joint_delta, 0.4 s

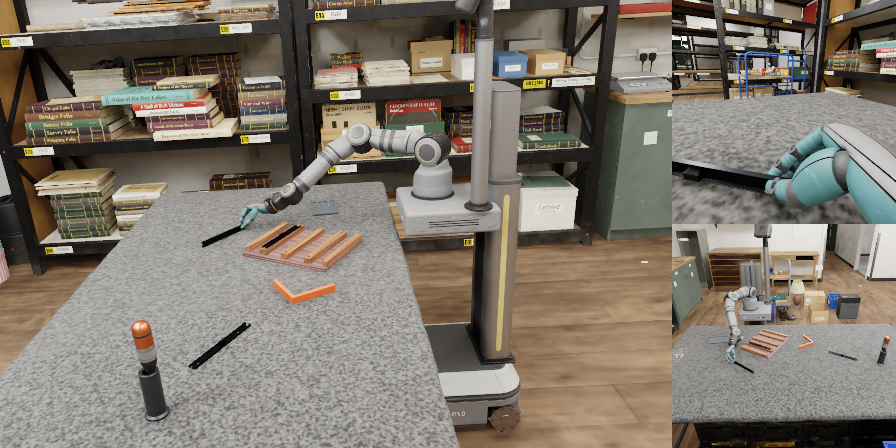R joints 31 79 42 67 19 -24 -7, 738 -45 16, 59 41 -69, 67 -72 15, 0, tips 13 33 104, 18 44 105, 3 49 105. Torso joints 507. Base. Camera 381 1868 743, 1 -93 -36, -100 1 -6

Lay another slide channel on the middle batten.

R633467534645387475549499t500503499i500497499m500500500
